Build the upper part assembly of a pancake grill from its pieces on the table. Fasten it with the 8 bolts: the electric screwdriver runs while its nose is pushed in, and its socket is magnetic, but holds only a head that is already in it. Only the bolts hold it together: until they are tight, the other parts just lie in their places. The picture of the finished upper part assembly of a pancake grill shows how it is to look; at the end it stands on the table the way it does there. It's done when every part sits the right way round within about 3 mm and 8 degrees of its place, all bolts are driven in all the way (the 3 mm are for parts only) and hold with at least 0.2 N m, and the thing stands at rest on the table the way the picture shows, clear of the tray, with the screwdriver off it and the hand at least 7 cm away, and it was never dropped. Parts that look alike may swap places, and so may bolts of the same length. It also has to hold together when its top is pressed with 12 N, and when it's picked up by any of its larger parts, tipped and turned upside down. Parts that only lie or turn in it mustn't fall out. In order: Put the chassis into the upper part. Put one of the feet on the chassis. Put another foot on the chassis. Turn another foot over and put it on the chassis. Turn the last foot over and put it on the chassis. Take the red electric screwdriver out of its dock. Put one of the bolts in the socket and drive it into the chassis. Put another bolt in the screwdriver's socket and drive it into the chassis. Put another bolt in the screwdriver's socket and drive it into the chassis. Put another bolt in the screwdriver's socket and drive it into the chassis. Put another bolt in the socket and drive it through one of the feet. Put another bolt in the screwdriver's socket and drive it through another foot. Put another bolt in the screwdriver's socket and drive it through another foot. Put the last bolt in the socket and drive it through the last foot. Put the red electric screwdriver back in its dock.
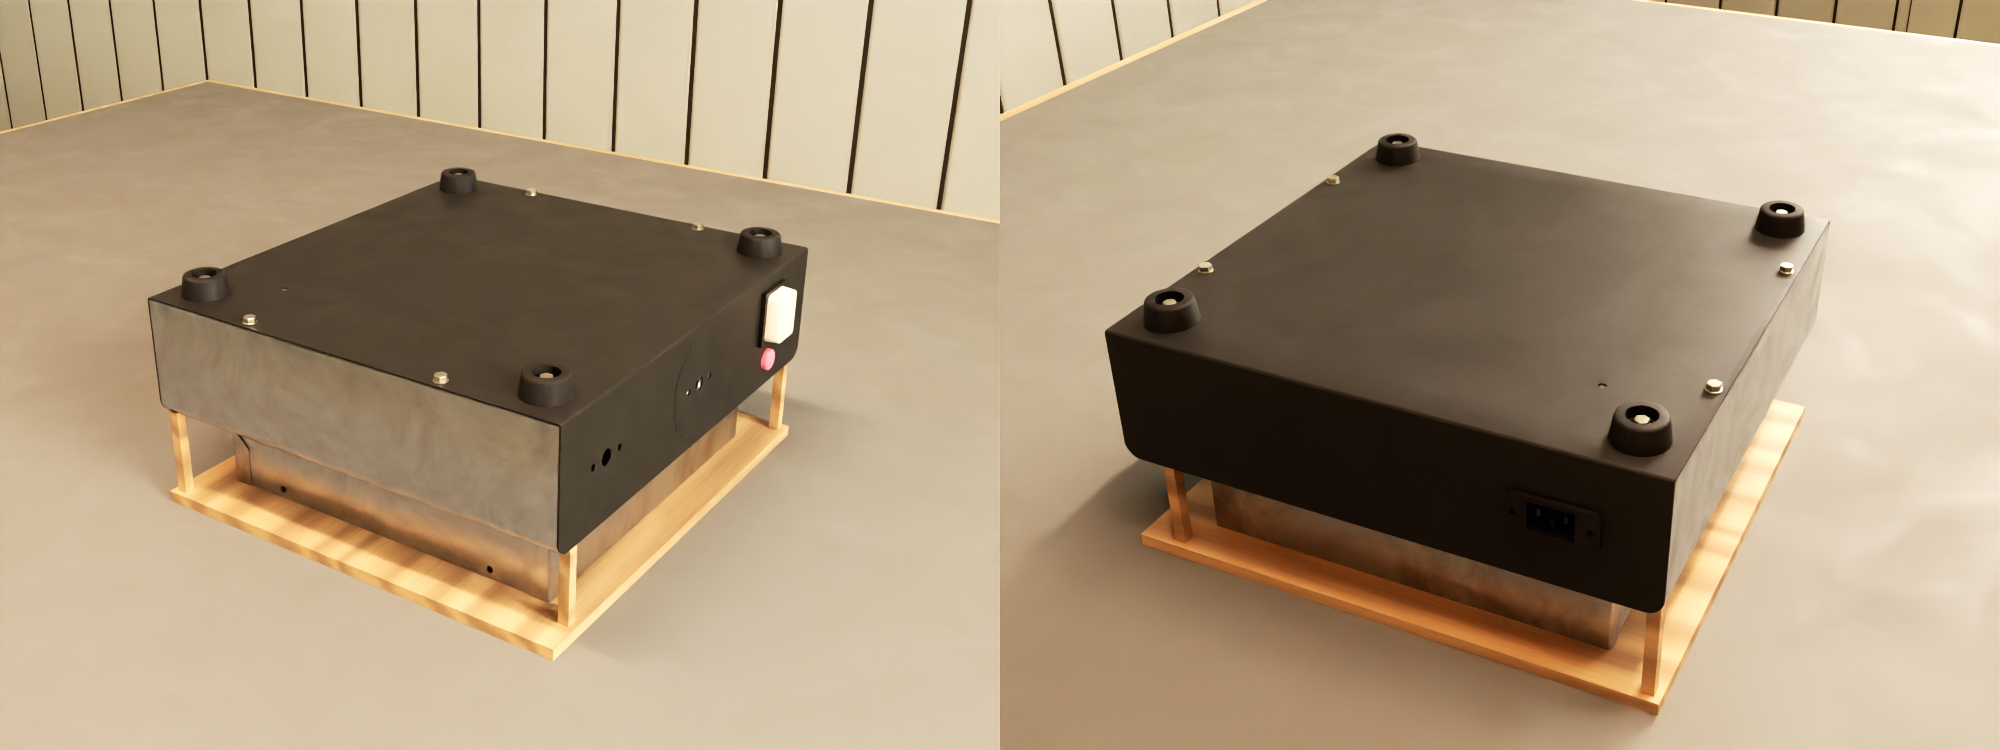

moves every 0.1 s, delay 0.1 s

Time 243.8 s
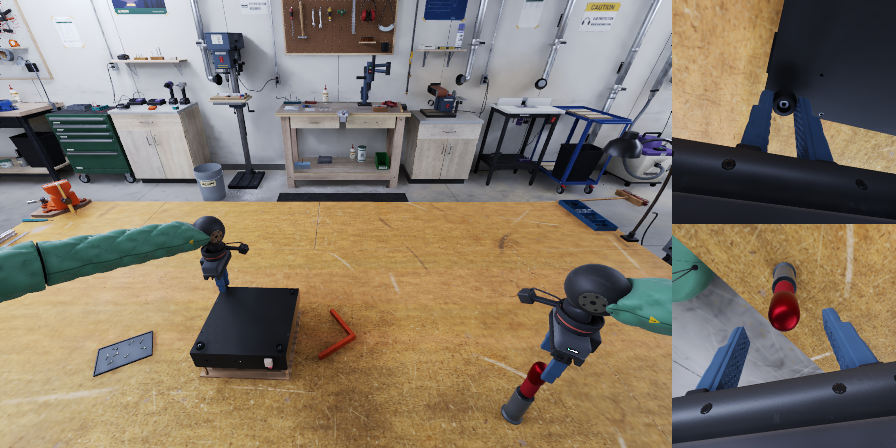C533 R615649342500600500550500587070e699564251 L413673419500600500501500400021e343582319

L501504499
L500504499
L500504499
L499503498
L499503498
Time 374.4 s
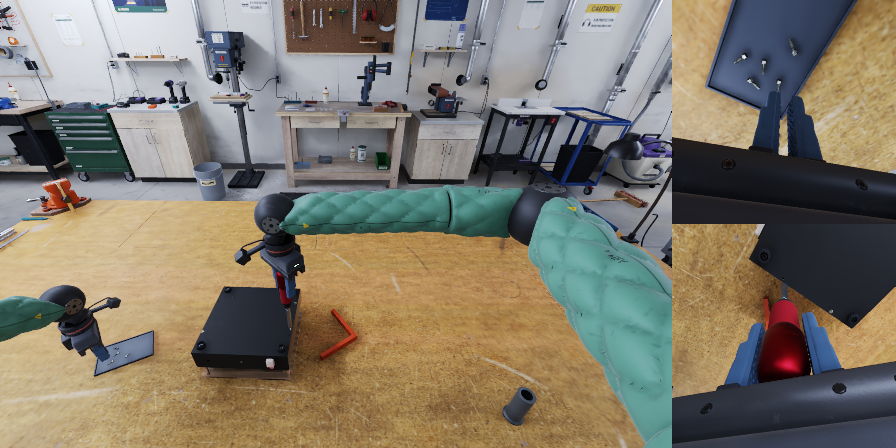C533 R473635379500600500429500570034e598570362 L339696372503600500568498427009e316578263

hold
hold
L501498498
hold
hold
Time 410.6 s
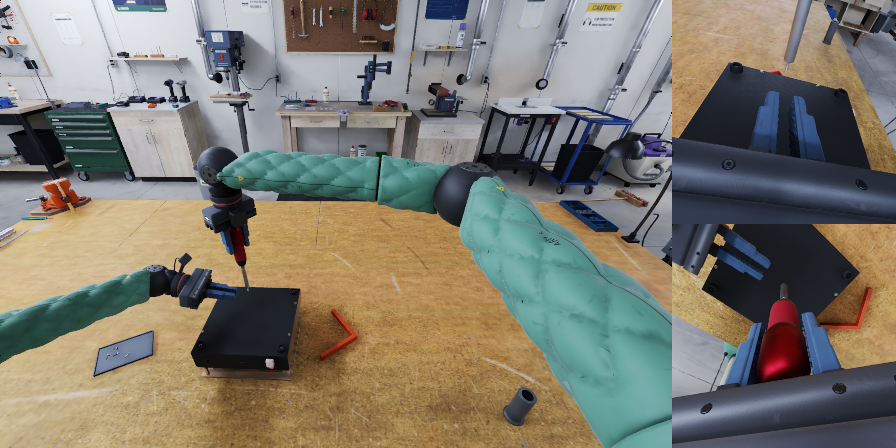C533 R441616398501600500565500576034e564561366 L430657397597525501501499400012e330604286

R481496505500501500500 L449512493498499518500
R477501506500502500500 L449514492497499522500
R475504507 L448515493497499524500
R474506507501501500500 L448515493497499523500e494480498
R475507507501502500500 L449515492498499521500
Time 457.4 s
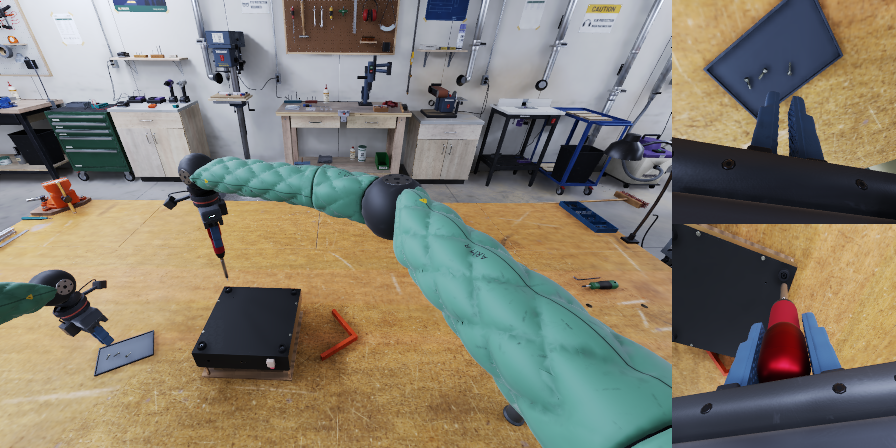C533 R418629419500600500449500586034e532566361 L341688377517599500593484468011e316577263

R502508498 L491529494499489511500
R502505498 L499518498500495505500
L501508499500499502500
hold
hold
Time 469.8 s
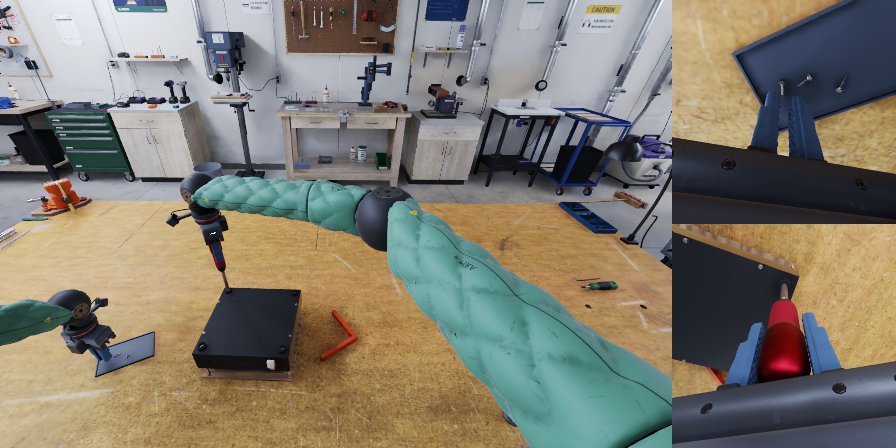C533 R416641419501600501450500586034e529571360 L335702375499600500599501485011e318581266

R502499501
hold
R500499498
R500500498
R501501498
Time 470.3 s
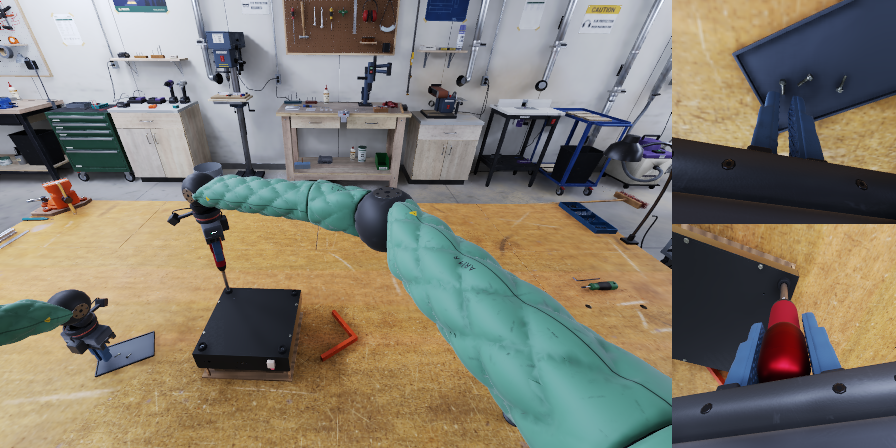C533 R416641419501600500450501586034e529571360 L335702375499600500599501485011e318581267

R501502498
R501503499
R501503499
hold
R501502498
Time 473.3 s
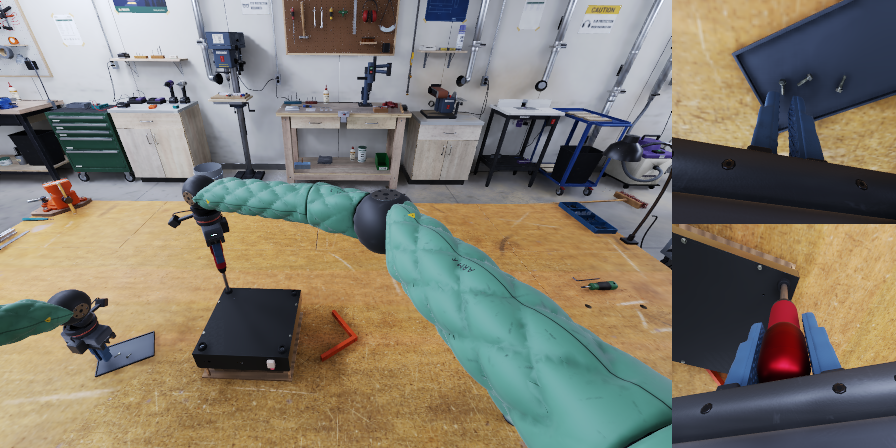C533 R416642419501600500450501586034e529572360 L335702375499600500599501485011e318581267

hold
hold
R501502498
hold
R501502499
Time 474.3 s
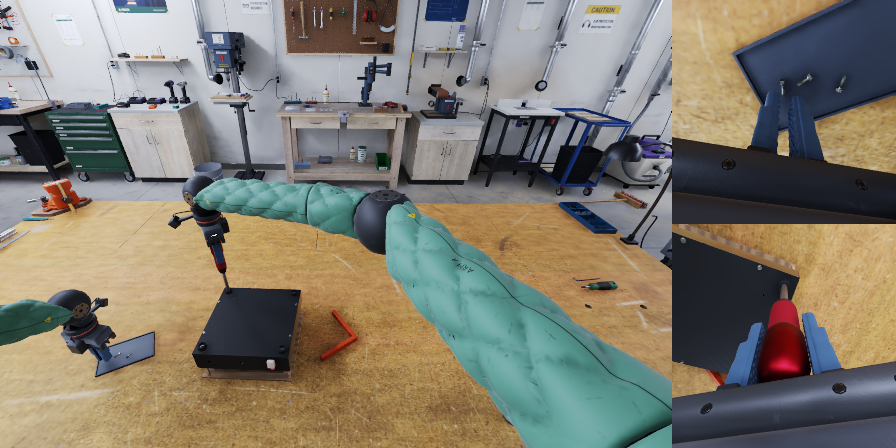C533 R416643419501600500449501586034e529572360 L335702375499600500599501485011e318581267

hold
hold
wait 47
R501501498 L501499499
R501498498 L500504500
R501494498 L498508500
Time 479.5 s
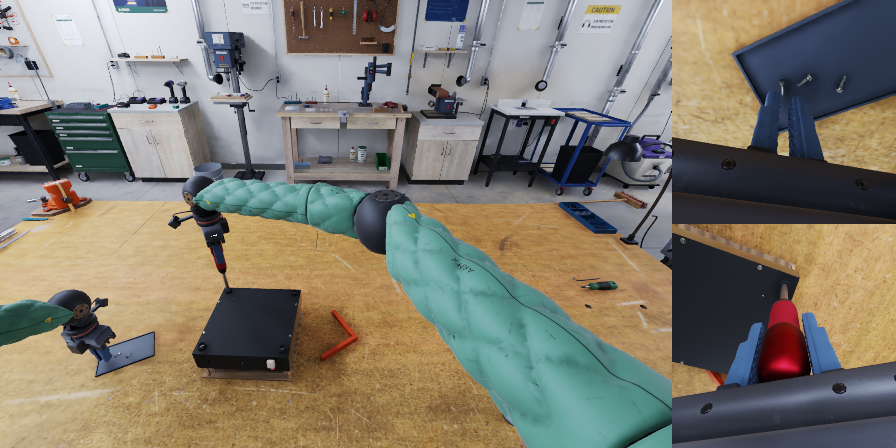C533 R416643419501600500450500586034e529572360 L335702375499600500599501485011e318581267

R501491498 L499508500
R501488498 L500505499
R501485498
R501486498
hold
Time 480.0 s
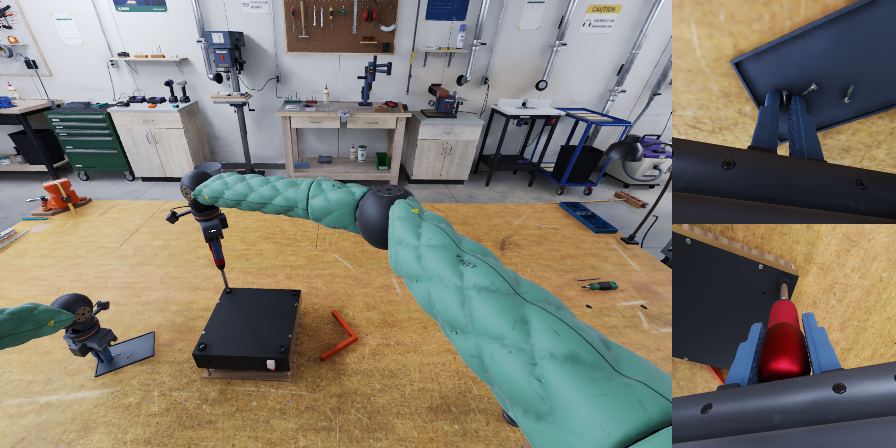C533 R416639418500600500450500586034e530570360 L335706375500600500599500485011e318582268

R501496499
hold
L501499500500501500489
hold
hold
L500499499
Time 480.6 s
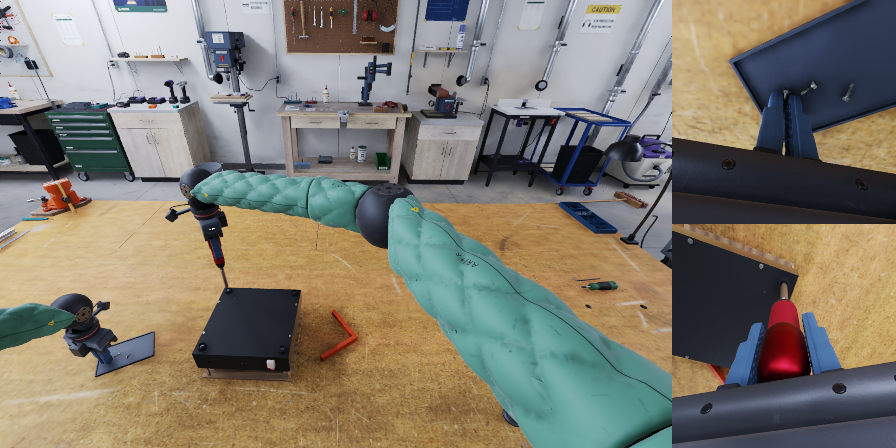C533 R416638419500600500450500586034e530569360 L335706375500600500599500484002e318582268

hold
hold
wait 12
R501495499 L501496498
R501491499 L501489498
R502486497 L503479499500502498500
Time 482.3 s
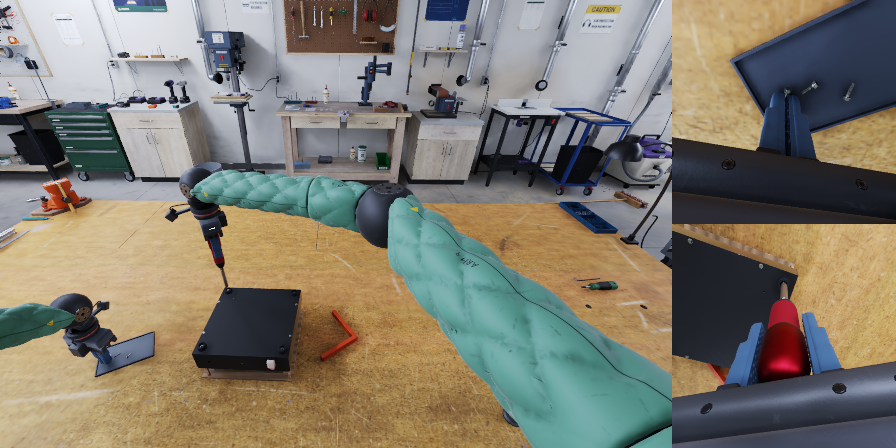C533 R416637419500600500450500586034e530569360 L335705375500600500599500484002e318582268

R505481495 L508469500501507493500
R509478492 L518463502501512488500
R514477489 L530462505501515485500
R517477487 L542465508503518482500
R519479485500500500500 L549470510506521478500
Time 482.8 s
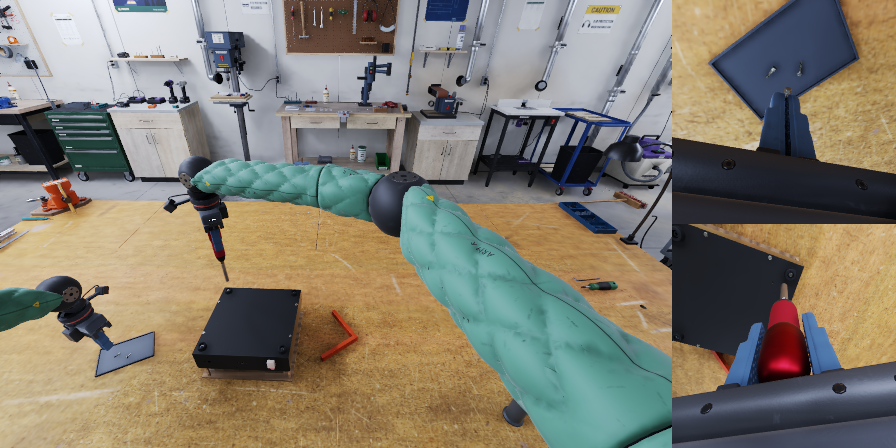C533 R420628416500600500450500586034e536564362 L344689377518598500593484466002e317578263

R520481483 L552475510508523475500
R521482483 L555478511509522475500e507512519
R521483483 L556480512510519477500
R521484483 L556481512511517479500
R522484482 L557483511512515480500
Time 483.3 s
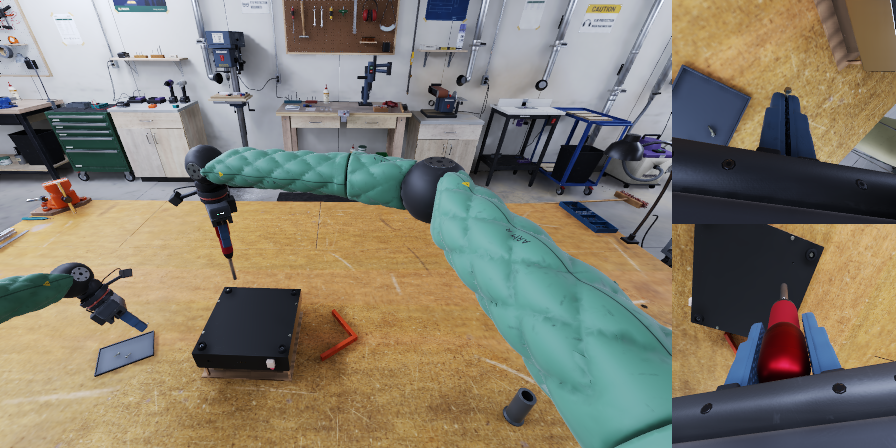C533 R430619407500600501450500586034e550559365 L371677383556583500560460431002e318580267

R523485481 L557483512513514481500
R522489482 L557483512513513481500
R521495483 L557484511514512480500
R516503487 L555484511516512479500e516528523
R509509493 L554484511519511478500
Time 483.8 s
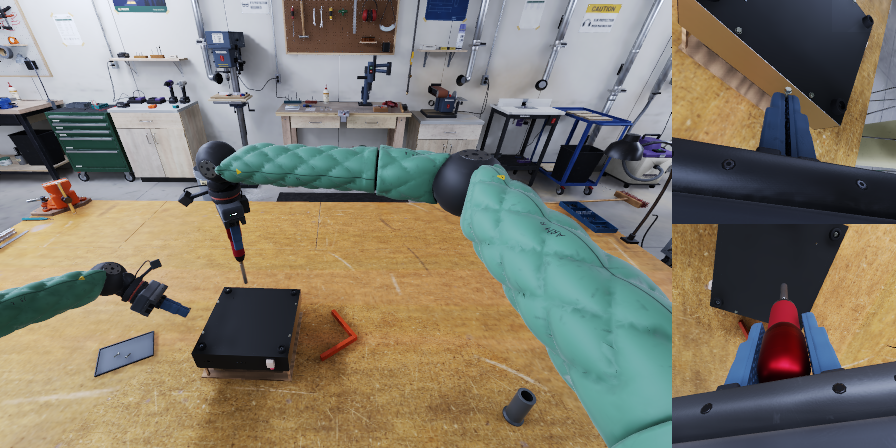C533 R441615399500600501450500586034e563556366 L401669390582558500525465410002e322589275

R504511497 L554484510520510477500
R501509498 L555485509519508478500
R501505498 L554487508517505482500
L551491506513503486500e523533520
L545494503509502490500
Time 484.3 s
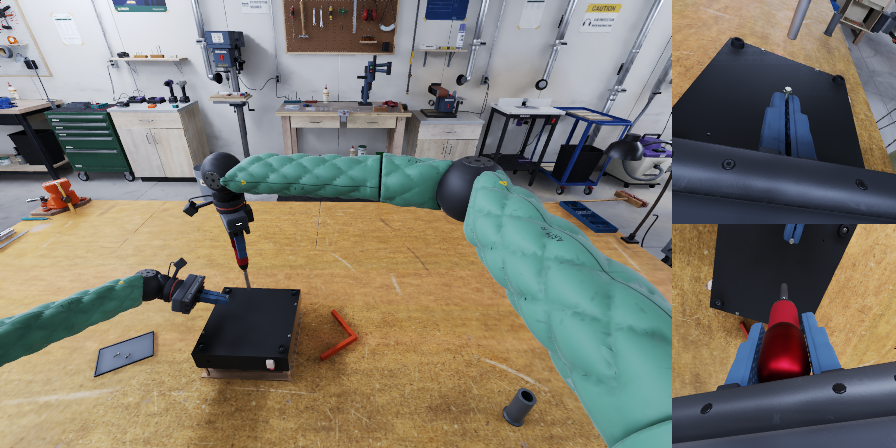C533 R442620398500600500450500586034e566559365 L429662396597524501503492400002e330606283

L533498501506501494500
L519501499
L509500499501500499500
hold
hold
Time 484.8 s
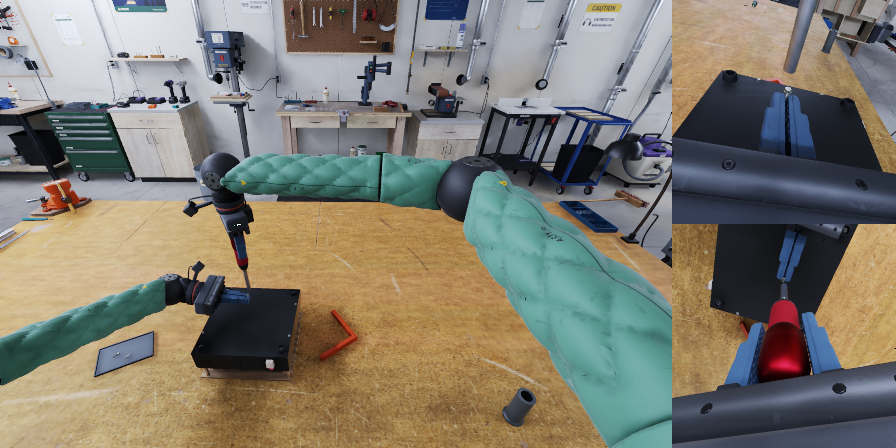C533 R442620397500600500450500586034e565559366 L441662397599516501501500400002e335614287

hold
hold
hold
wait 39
R501498499501500501500 L501497499
R500499498 L502496499
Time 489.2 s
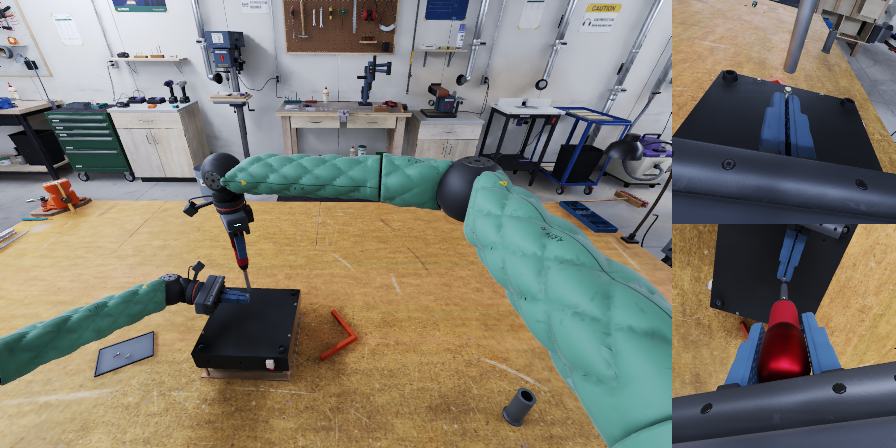C533 R442620398500600500450500586034e565559366 L441662397599517501501500400002e335614287

R500500498 L503495499
R499501498 L503495500
L502495500
R500499498
hold
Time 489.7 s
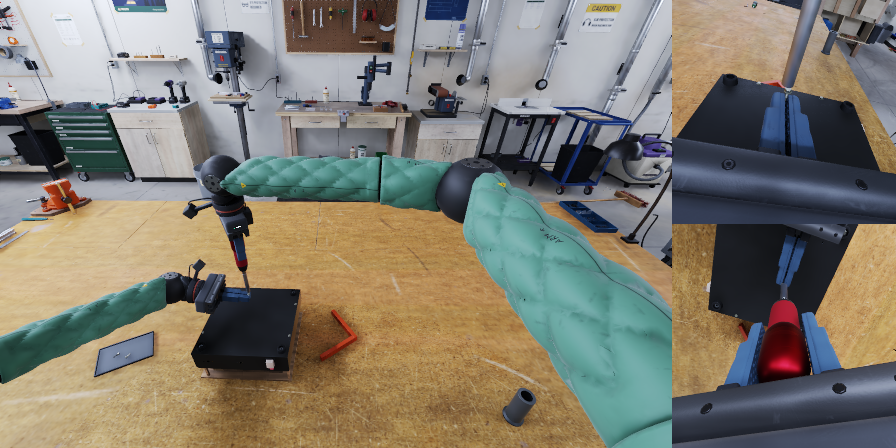C533 R442621397500600501450499586034e565560366 L442661397599517501501500400002e335613287

hold
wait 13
L501497499
L501496500
L500496500
hold
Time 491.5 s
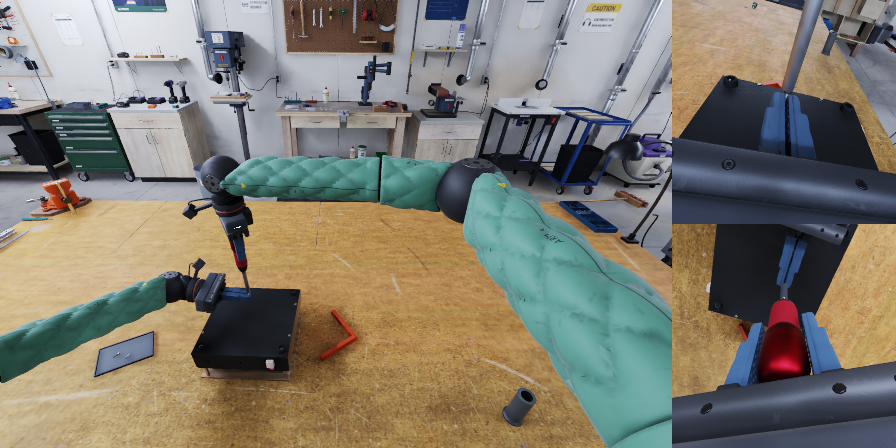C533 R442621397500600501450499586034e565560366 L442660397599517501501500400002e335613287

hold
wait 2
Le508509504
L501497499
hold
hold
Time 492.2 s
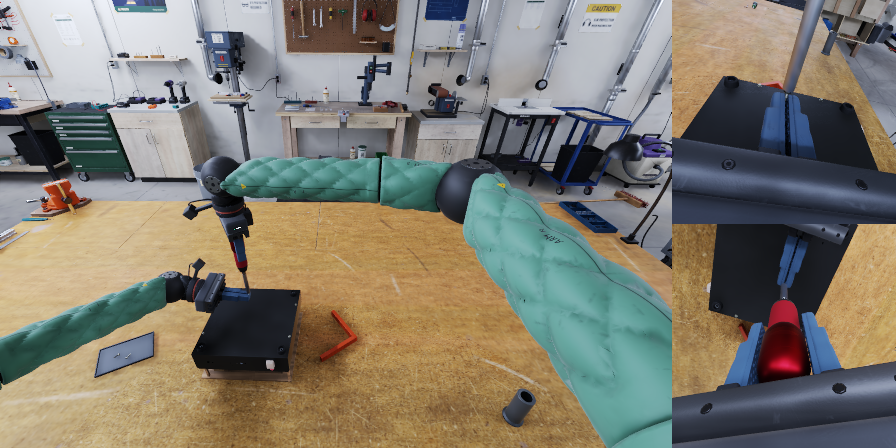C533 R442622397500600501450499586034e565560366 L442660397599517501501500400002e336615287

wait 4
L501498499
hold
hold
R501498499500502500500
R501498499500509500500
R501498498500516500500 L501497499
R501498498500520500500
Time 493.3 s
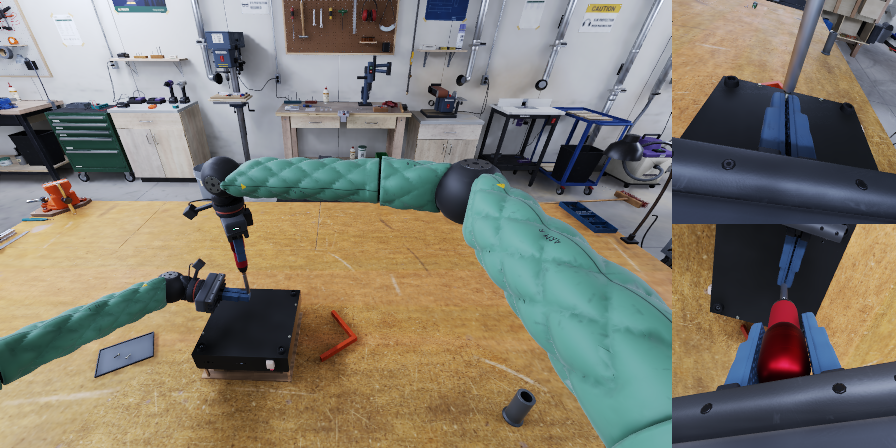C533 R441622397500600501455499589034e565560366 L442660398599517501501500400002e336615287

R501498499500521500500
R501498499500521500500 L501498499
R501499498500521500500
R501499498500521500500
R501498499500520500500
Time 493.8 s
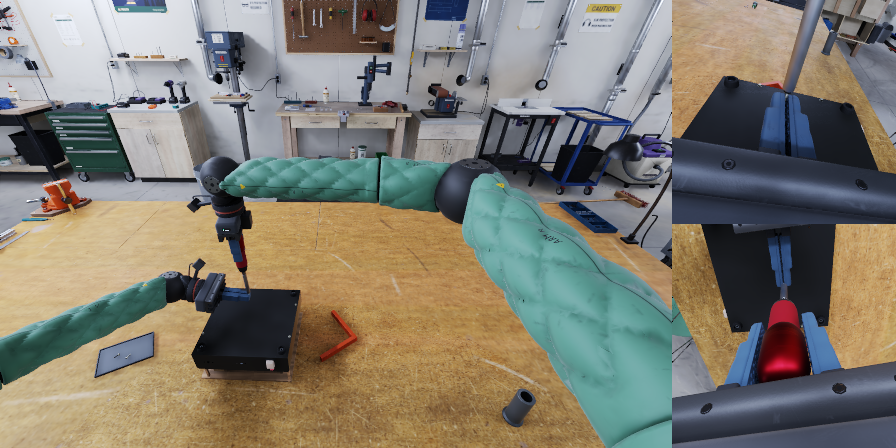C533 R441622397500600501491499600034e565560366 L442660398599517501501500400002e336615287

R501498499500521500500
R501498498500521500500
R501498498500521500500
R501498499500521501500
R501497499499521500500
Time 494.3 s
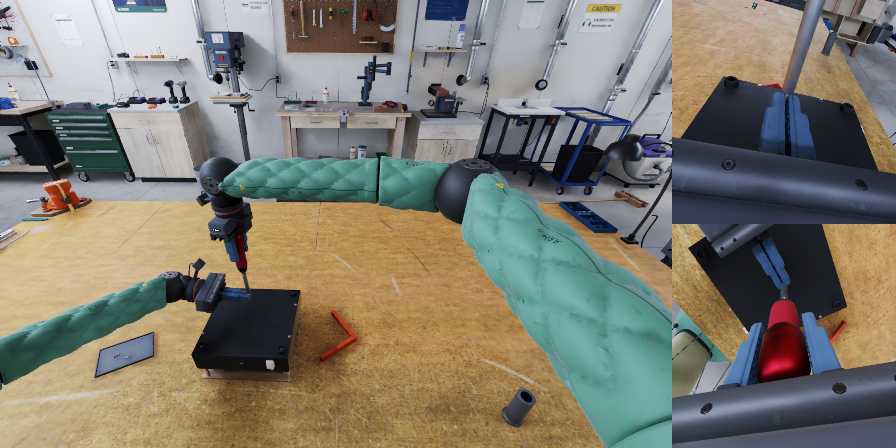C533 R441622397501600501529499596034e565560366 L442660398599517500501500400002e336615287

R501497499500520500500 L502498499
R501497498500520500500
R501497498500519501500 L501497499
R501497499500512501500
hold
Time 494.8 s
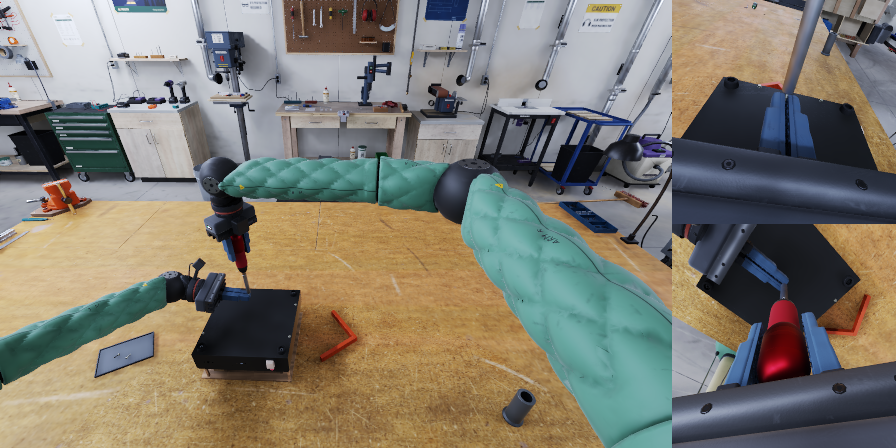C533 R441622397501600501563499578034e565560366 L442660398599516501501500400002e336615287

hold
R501498498
L501497499
hold
hold
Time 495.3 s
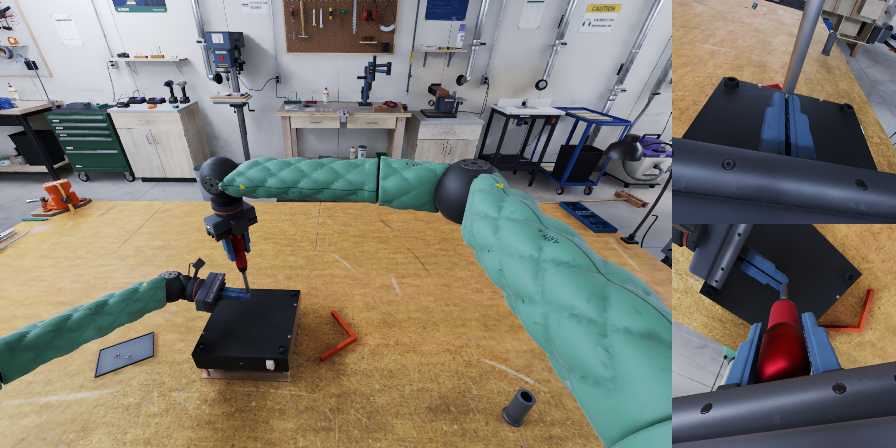C533 R441622397501600501566499575034e565560366 L442660398599517501501500400002e336614287

hold
hold
hold
hold
hold
hold
hold
hold
hold
hold
hold
hold
hold
hold
hold
L501498499
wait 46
L501498499500500500514
L501498499500500500509
hold
hold
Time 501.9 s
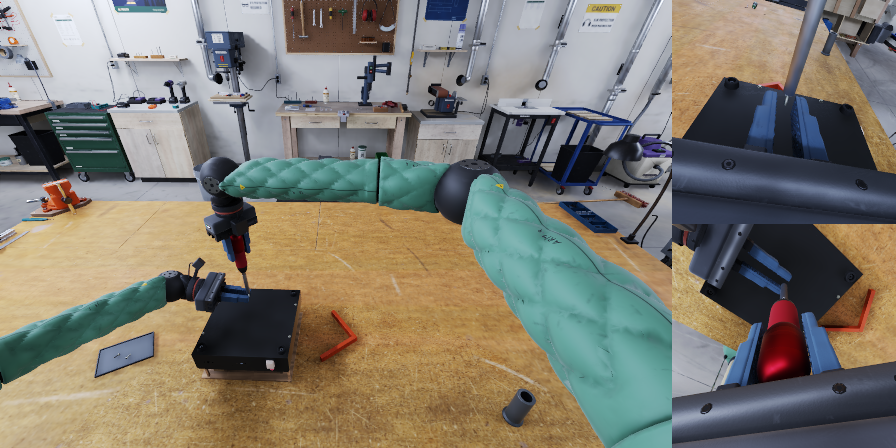C533 R441622397500600501565499576034e565560366 L442660398599517501501500400016e336614287

hold
hold
R501496499 L499498498
R501492499 L493497498
R501489499 L485497498499500502500
R502487499 L476498497497499506500
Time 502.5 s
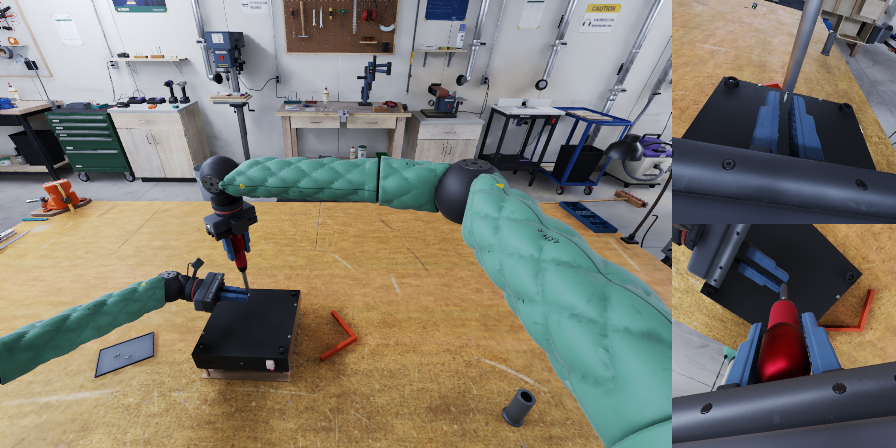C533 R441621397500600501565499576034e565560365 L440660397599517501501500400011e335614286

R504487500 L467501496496499509500
R510488504 L458504493494499511500
R517493509500501500500 L453508491493498514500
R524497513500502500500 L450512490490496519500e486472494
R528501515500502500500 L449514489488494524500
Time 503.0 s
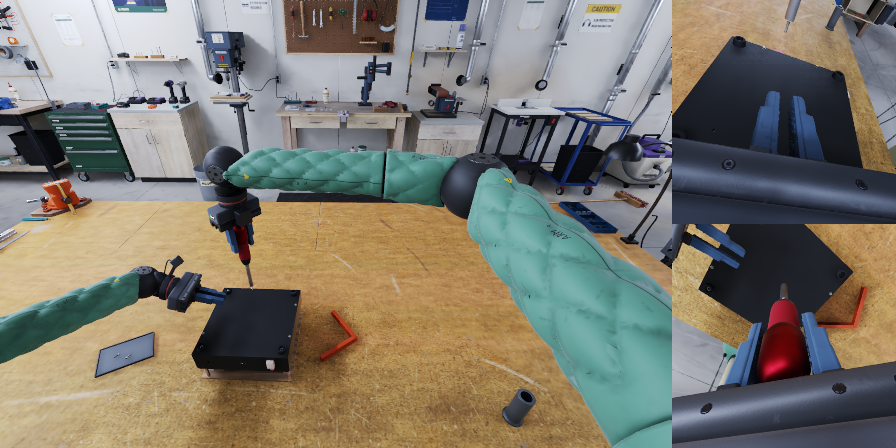C533 R445617400500600501566499575034e568557366 L421662395594533501504491400011e328604281

R529503515 L450515489489494524500
R528504515500501500500 L451515489490494522500
R527506515500502500500 L450516488491493521500
R527508514500502500500 L449516487492493520500
R525510513 L450515487493493519500
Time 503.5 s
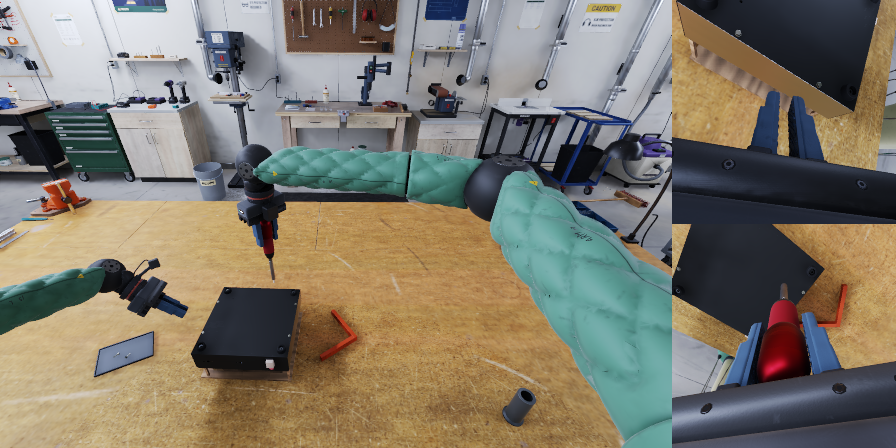C533 R459619409500600500568499573034e579559365 L393670389574568501523476406011e321588273

R524514513500502500500 L449515487494492520503
R519518510 L449516487494491521500e498490497
R514519507500501500500 L450516489494490521500
R509517504500501500500 L450518490495488523496
R504516501 L450521489496487525500
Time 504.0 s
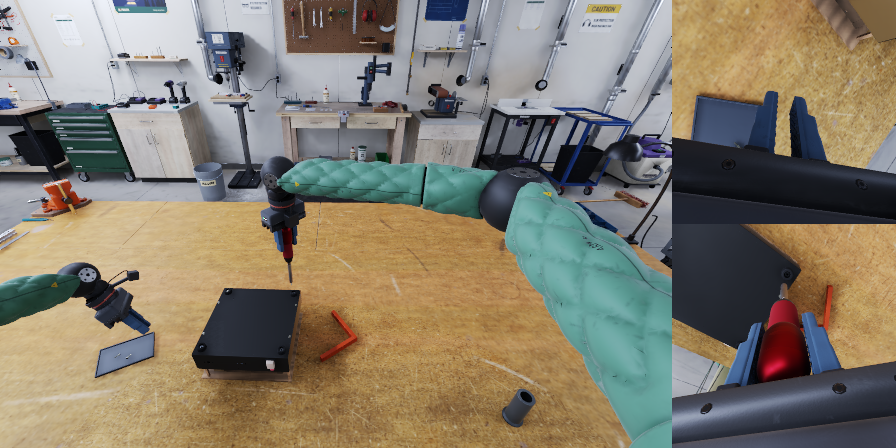C533 R469629415500600500570500571034e586564364 L366681383545589500546477414014e317582267

R501511499 L453522488497488524500
R501507498 L457524489497489521500
L466529491498491518500
L478530494500493514500
L490527496500496508500
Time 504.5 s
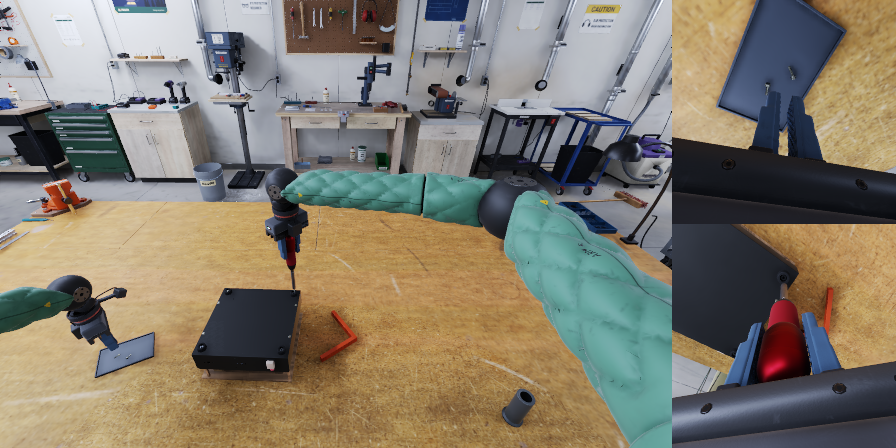C533 R470636416501600500570500571034e587568364 L342694378507600500569495427009e317581265

R501498499 L498518499500499503500
L501507500
L501501499500500501500
hold
hold
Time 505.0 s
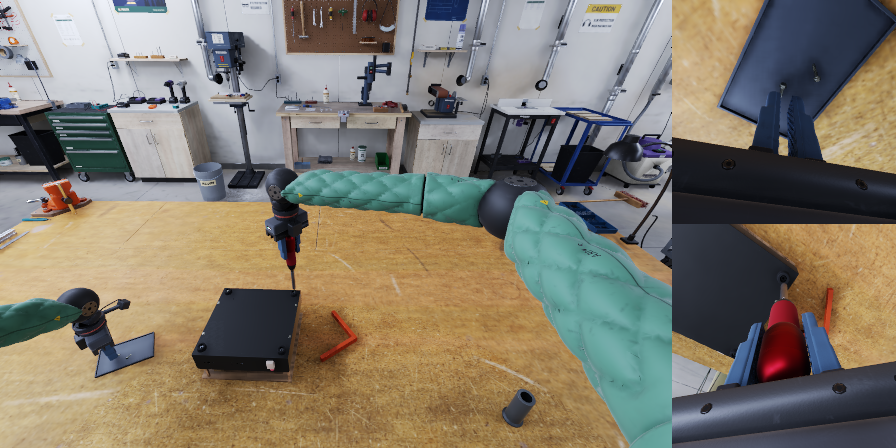C533 R470636416500600500570500571034e587568364 L339703377500600500571500430009e318585268

hold
hold
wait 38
R501498500
R499500502
R498503502
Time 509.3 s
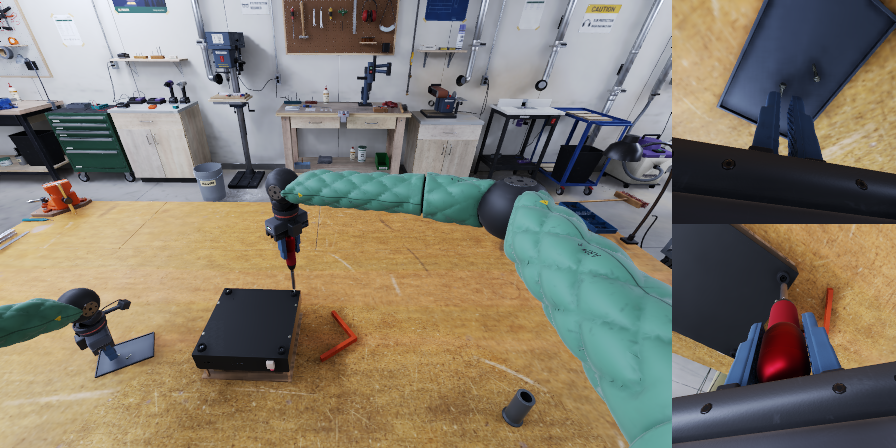C533 R470636416500600500570500571034e587568364 L339703377500600500571500430009e318585268

R498504501
R500503501
hold
hold
R502497498
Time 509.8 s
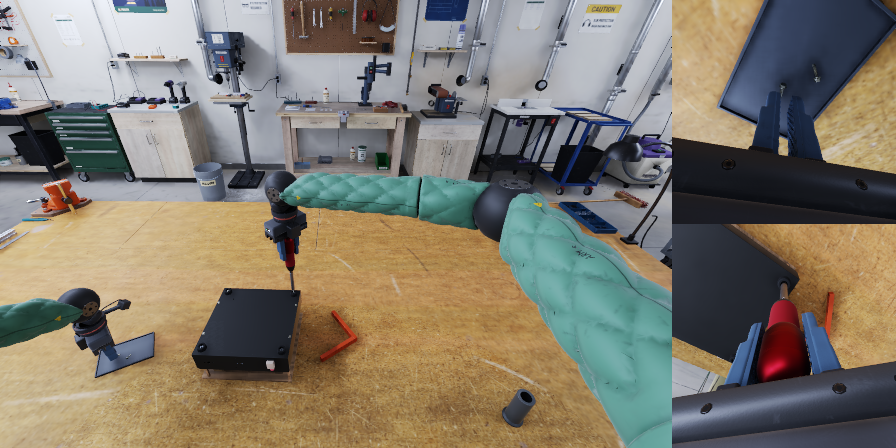C533 R469638417501600500570500571034e585569364 L339703377500600500571500430009e318585268

hold
hold
R501498499 L501498499
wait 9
R501499499
R501501499
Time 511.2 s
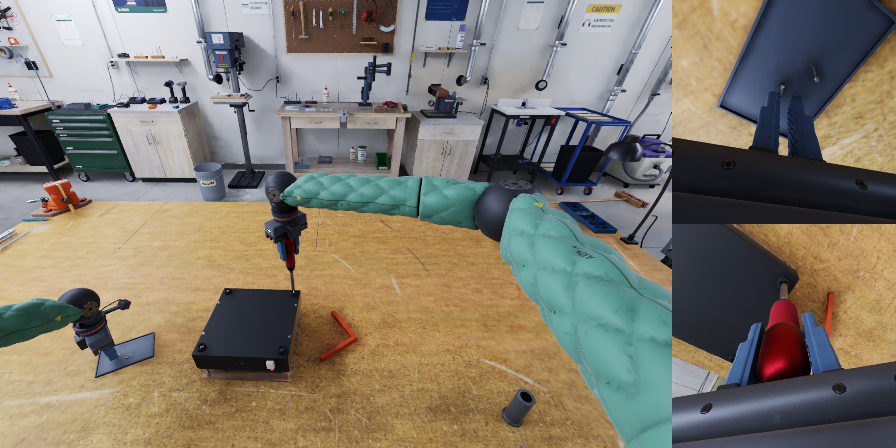C533 R469639417500600500570500571034e585569364 L339703377500600500571500430009e318585268

R501502498
hold
R501499499
hold
R501499499
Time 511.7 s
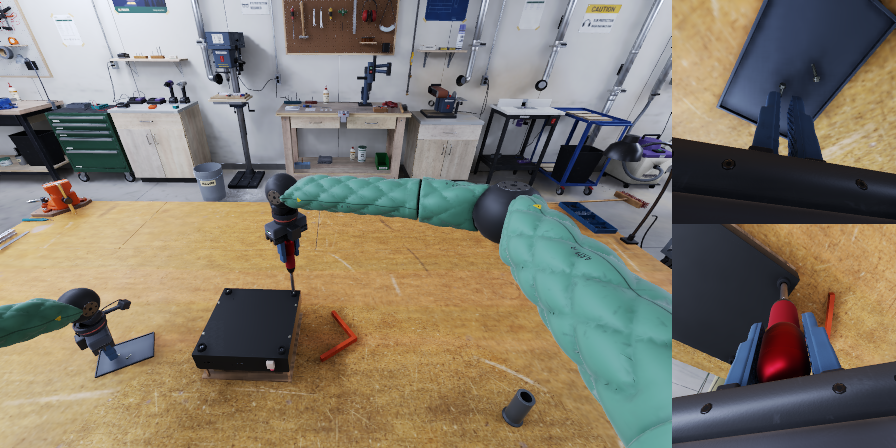C533 R469640417501600500570500571034e585570364 L339703377500600500571500430009e318585268

hold
R500499499
R500500499
R501502498
R501502498
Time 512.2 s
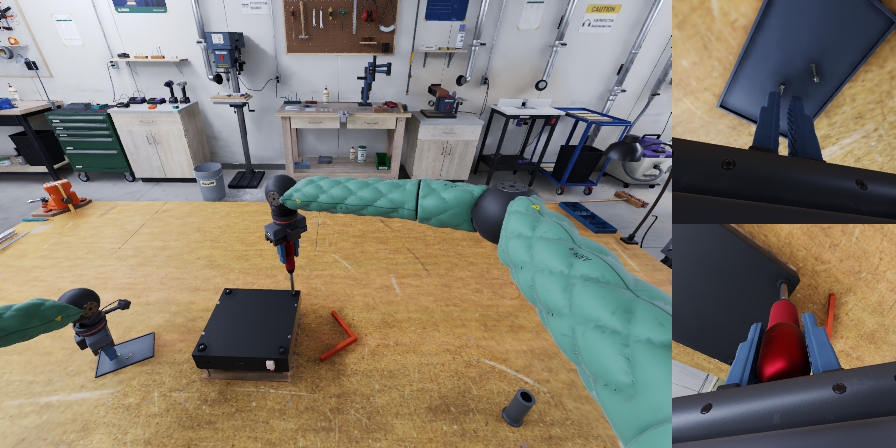C533 R469641417501600500570500571034e584570364 L339703377500600500571500430009e318585268

R501503499
R501497499
hold
hold
hold
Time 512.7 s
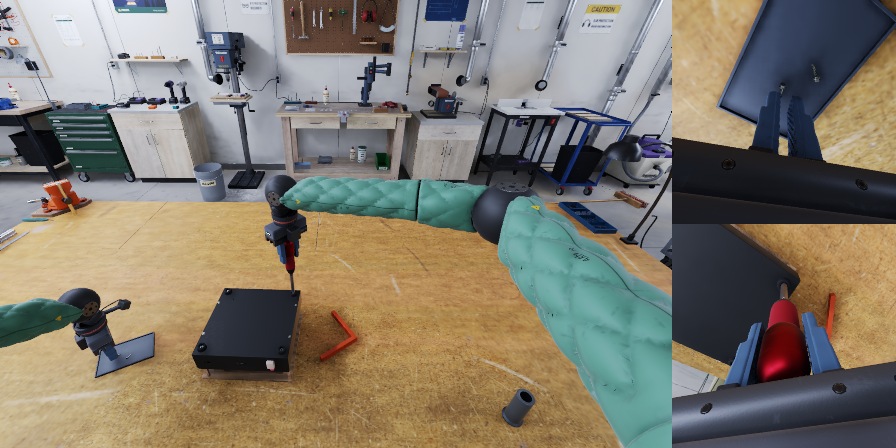C533 R469641417501600500570500571034e584570364 L339703377500600500571500430009e318585268

hold
hold
hold
hold
R501499499
R501501498
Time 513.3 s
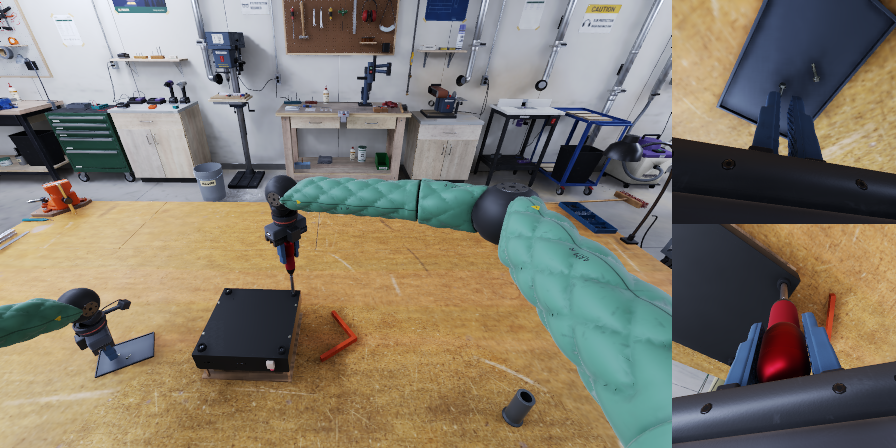C533 R469641417500600500570500571034e585571364 L339703377500600500571500430009e318585268

R501502498
R501503499
R501503499
R501503499
R501503499
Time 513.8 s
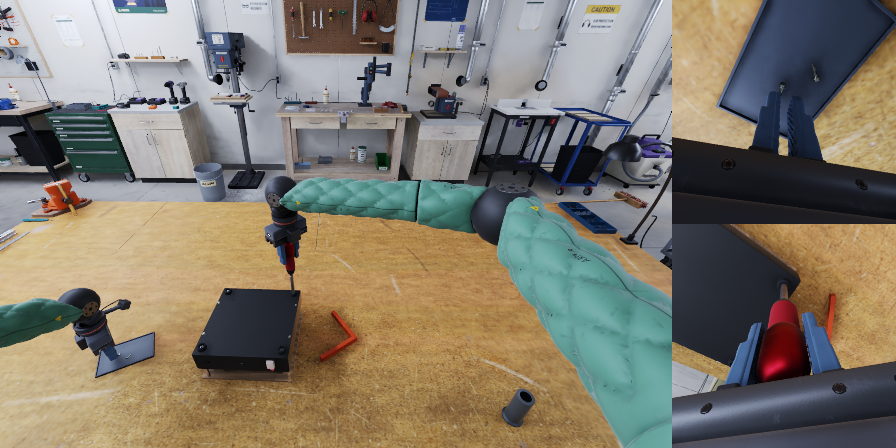C533 R469642417501600500570500571034e584571365 L339703378500600500571500430009e318585268

hold
hold
hold
R502503498
hold
